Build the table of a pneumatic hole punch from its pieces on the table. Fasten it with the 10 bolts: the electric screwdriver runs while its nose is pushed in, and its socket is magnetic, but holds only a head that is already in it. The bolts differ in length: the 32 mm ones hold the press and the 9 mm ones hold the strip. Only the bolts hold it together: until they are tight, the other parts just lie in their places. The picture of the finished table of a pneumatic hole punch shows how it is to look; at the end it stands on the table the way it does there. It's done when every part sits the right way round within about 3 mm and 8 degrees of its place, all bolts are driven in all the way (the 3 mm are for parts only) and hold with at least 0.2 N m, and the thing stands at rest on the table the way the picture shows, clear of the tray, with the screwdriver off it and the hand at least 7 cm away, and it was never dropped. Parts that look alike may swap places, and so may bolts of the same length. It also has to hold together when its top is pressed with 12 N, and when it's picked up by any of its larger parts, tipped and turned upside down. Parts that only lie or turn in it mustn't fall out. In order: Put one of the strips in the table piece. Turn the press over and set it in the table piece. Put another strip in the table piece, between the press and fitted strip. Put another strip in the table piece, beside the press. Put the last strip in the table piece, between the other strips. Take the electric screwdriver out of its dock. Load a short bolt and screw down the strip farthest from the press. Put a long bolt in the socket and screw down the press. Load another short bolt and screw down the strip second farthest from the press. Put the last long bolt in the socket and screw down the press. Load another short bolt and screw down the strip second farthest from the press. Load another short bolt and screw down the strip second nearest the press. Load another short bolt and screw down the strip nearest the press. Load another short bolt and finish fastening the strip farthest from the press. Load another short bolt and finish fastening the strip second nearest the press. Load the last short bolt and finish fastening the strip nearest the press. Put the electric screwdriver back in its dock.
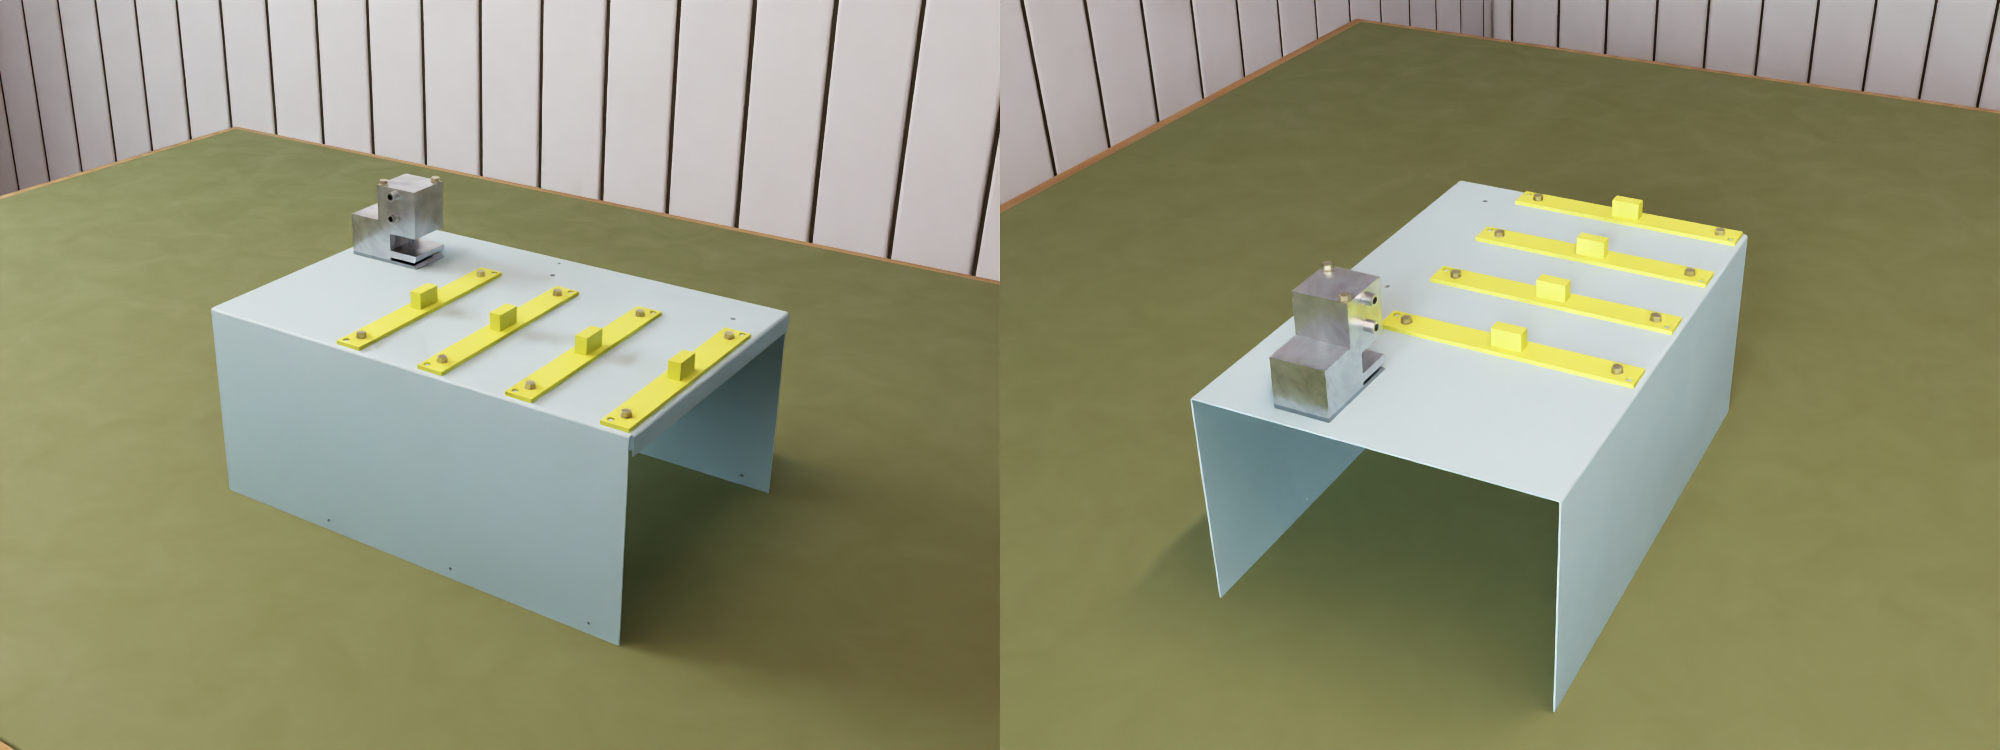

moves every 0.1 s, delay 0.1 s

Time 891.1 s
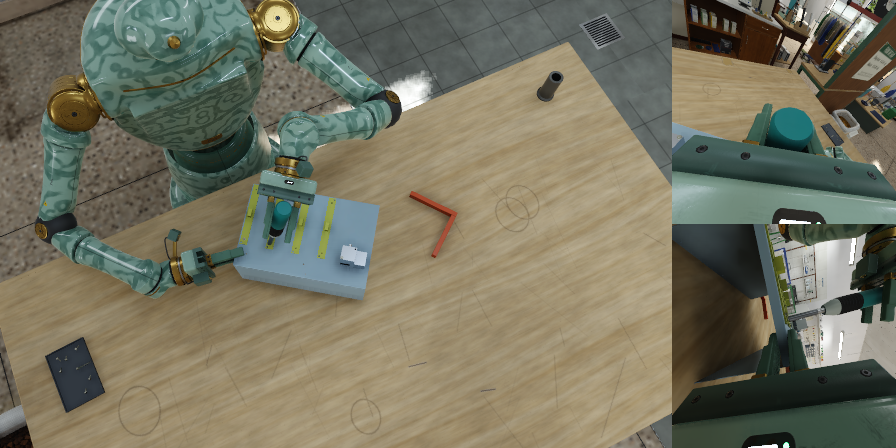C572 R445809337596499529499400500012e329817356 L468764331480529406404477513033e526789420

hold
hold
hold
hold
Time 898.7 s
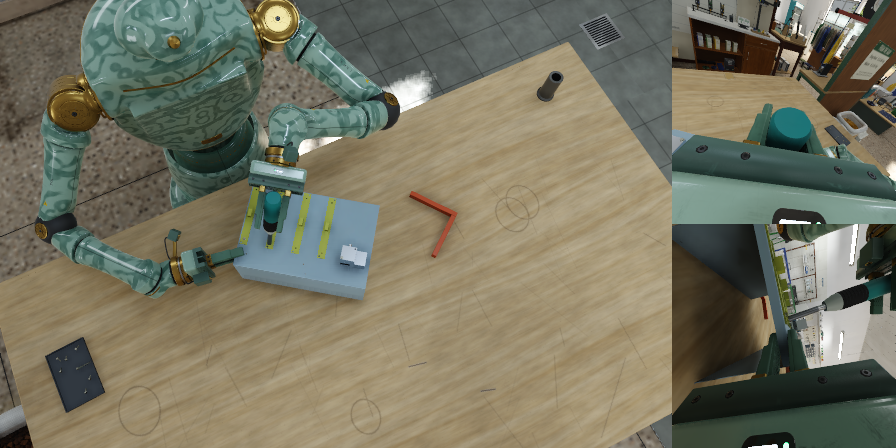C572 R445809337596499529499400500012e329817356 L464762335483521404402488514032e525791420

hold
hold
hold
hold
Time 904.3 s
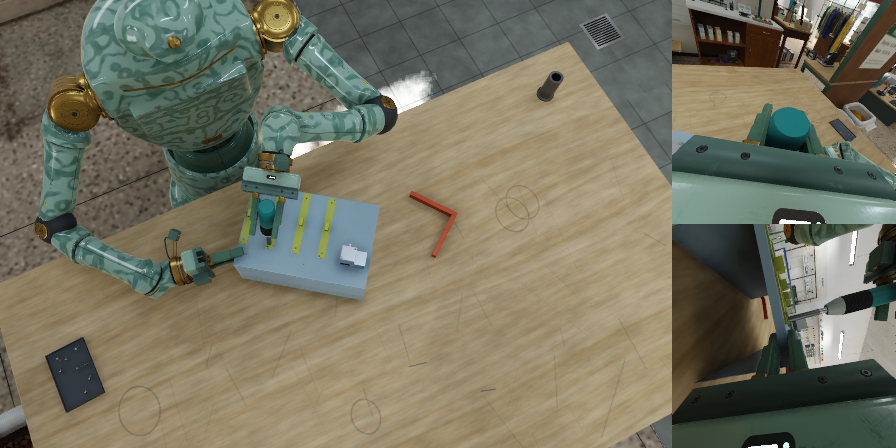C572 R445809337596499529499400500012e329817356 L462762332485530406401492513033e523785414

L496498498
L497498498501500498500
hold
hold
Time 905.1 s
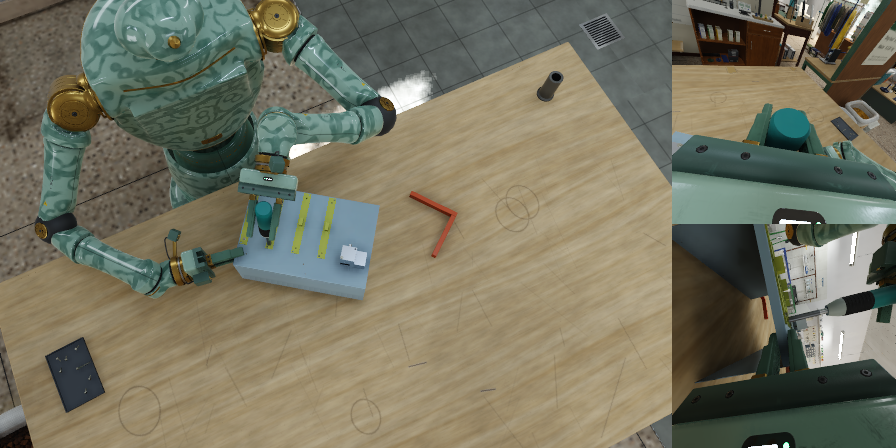C572 R445809337596499529499400500012e329817356 L461762331485531406401494514033e522784412

hold
hold
hold
hold
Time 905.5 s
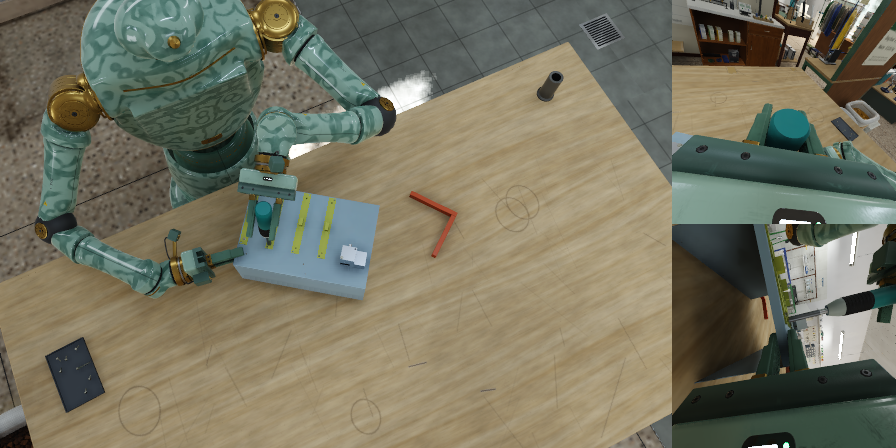C572 R445809337596499529499400500012e329817356 L461761331485531406401494514033e522784412

hold
L500500500
L499500500501500499500
L498500499501500498500
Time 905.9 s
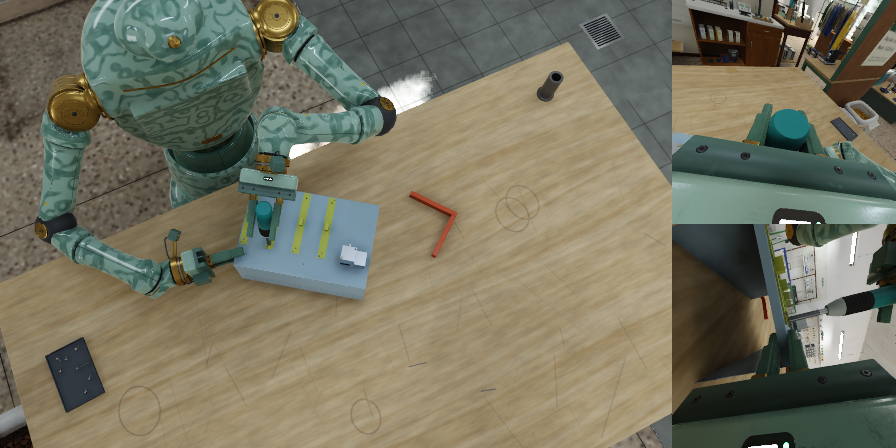C572 R445809337596499529499400500012e329817356 L461761331485531406401494513033e522784412

L497500498502500497500
L497500498
L497500498501500497500
L497500499
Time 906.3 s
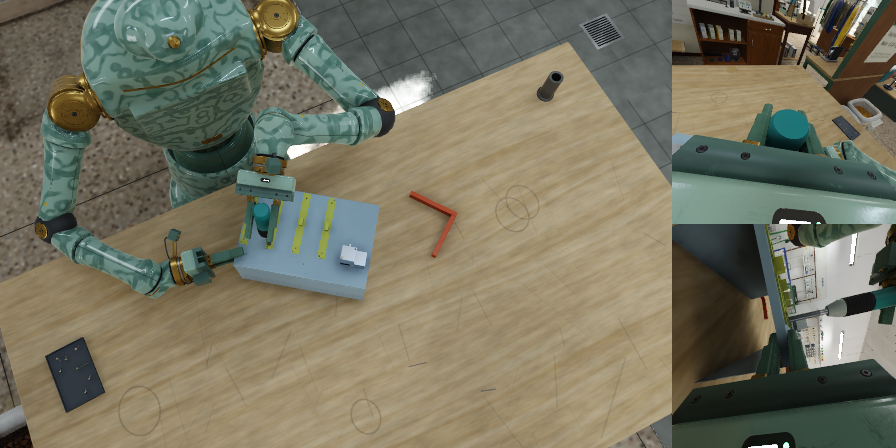C572 R445809337596499529499400500012e329817356 L460761330486533407401496513033e521783411

L498500499501500498500
hold
hold
hold
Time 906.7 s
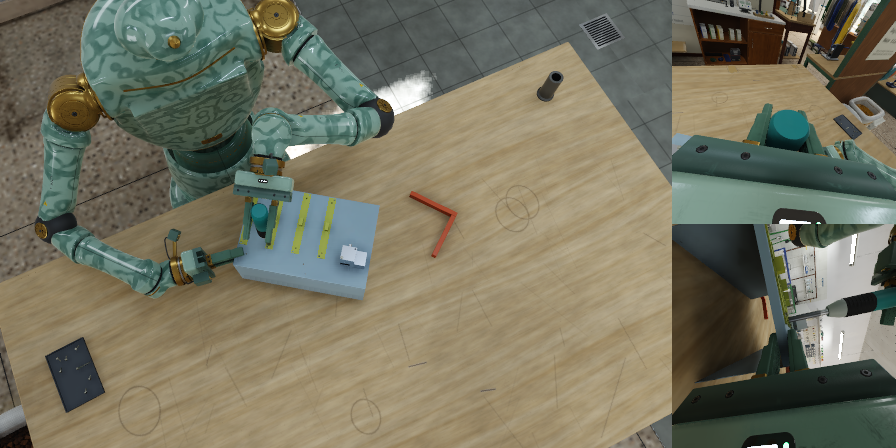C572 R445809337596499529499400500012e329817356 L459761330487534407401497513033e520782410

hold
L500500500
L500501500
hold
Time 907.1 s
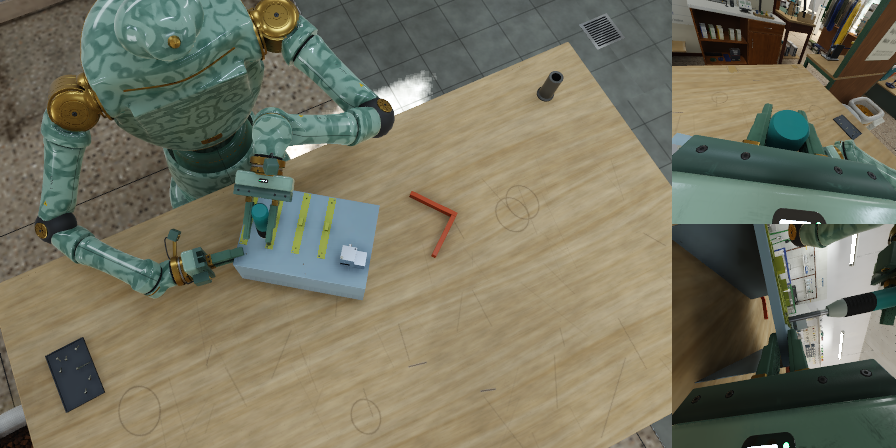C572 R445809337596499529499400500012e329817356 L459761330486534407401497513033e520782410

hold
hold
hold
hold
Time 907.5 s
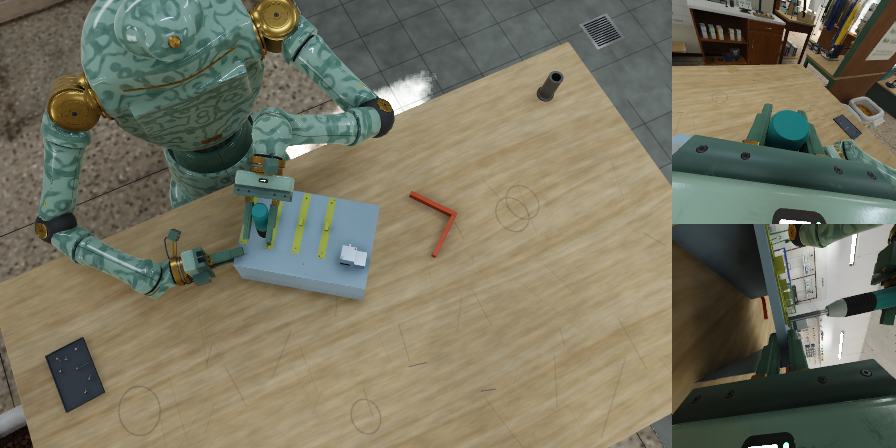C572 R445809337596499529499400500012e329817356 L459761330486534407401497513033e520782410

L498500499501500499500
L497499499501500498500
L496500498502500498500
L497500498502500498500
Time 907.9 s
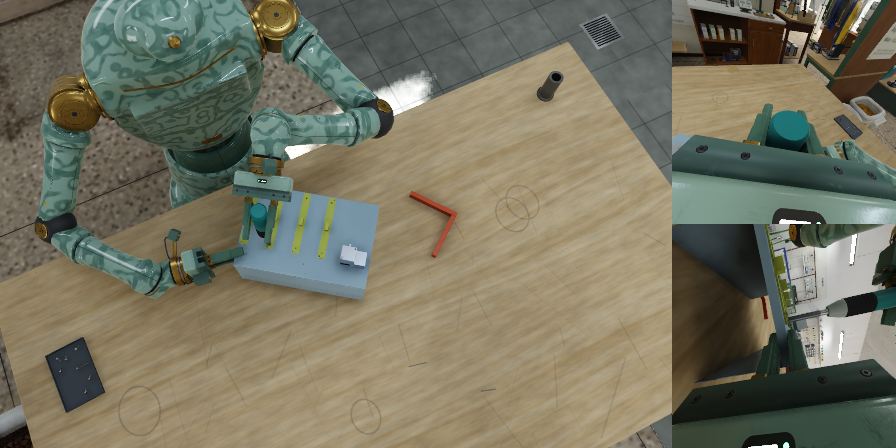C572 R445809337596499529499400500012e329817356 L459761330487534407401498513033e520782410

hold
hold
hold
hold
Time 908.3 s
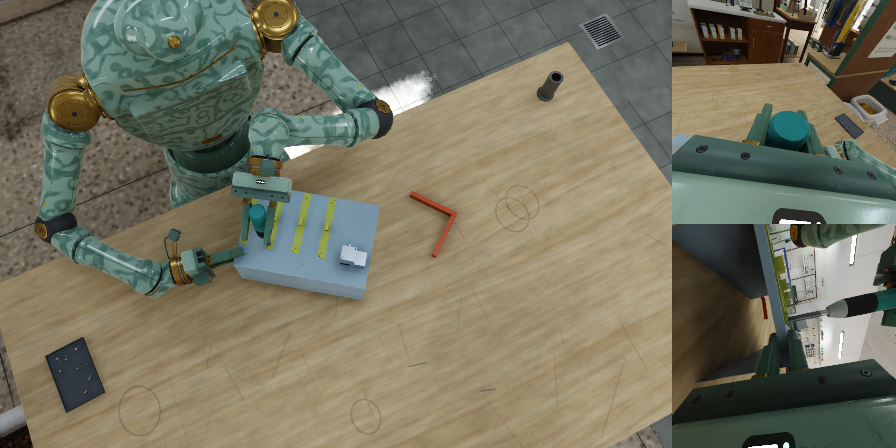C572 R445809337596499529499400500012e329817356 L458761329487535407401499513033e520781409

hold
hold
hold
L499501499
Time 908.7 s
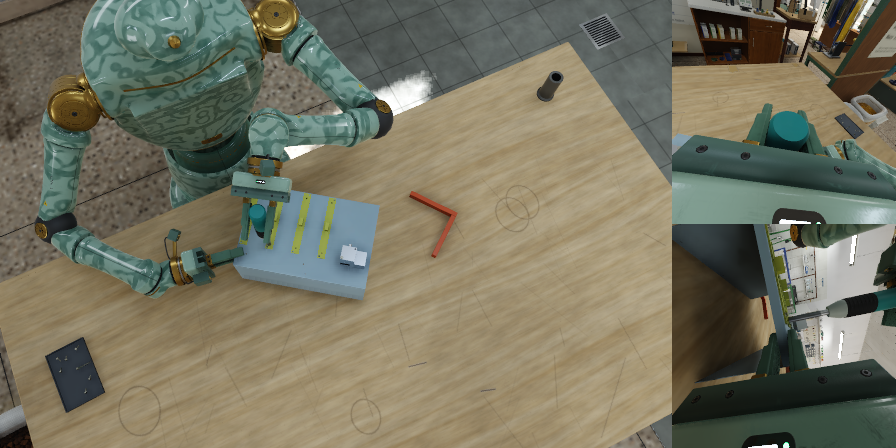C572 R445809337596499529499400500012e329817356 L458761330487535407401499513033e520781409

L499500499
hold
hold
hold
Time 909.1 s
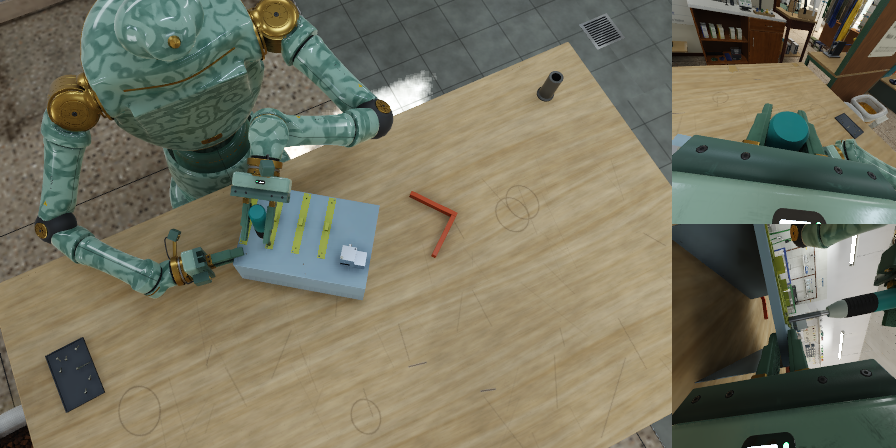C572 R445809337596499529499400500012e329817356 L458761329487535407401499513033e519781409

hold
hold
hold
hold
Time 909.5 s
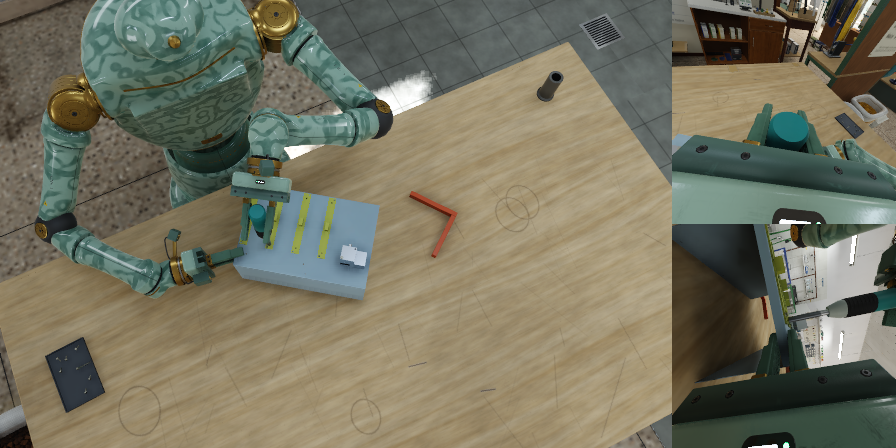C572 R445809337596499529499400500012e329817356 L458761329487535407401499513033e519781409

hold
hold
hold
hold
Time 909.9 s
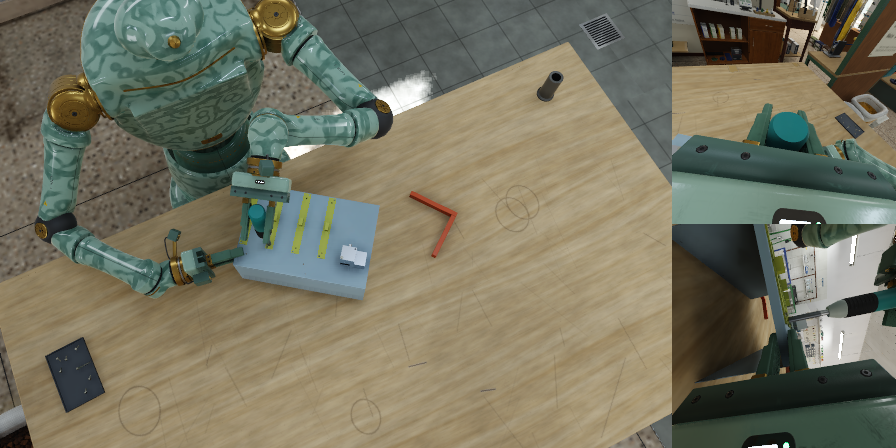C572 R445809337596499529499400500012e329817356 L458761329487536407401499513033e519781409

hold
hold
hold
hold
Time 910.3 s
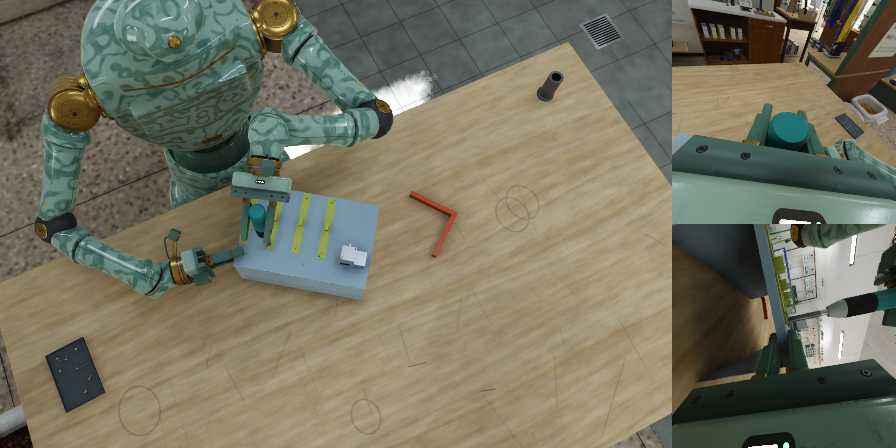C572 R445809337596499529499400500012e329817356 L458761329487535407401499513033e519781409

hold
L499501499
hold
L500501500
